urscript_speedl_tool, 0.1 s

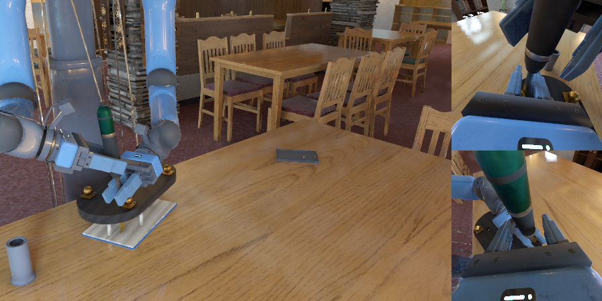R -224 361 797, 81 42 41, 46 -3 -89, 62. L -225 436 777, -39 34 -86, -90 8 44, 23. Base. Camera 573, 1 38 92, 100 -3 0

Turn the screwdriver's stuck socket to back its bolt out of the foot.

speedl(in_tool([0.000, 0.000, 0.000, 0.01, 0.02, 0.02]), a=5) # right
rq_move(88) # right
speedl(in_tool([-0.004, 0.011, 0.002, -0.58, 0.02, 0.20]), a=5) # left
rq_move(177) # left
set_base([0.000, 0.000, 0.00])
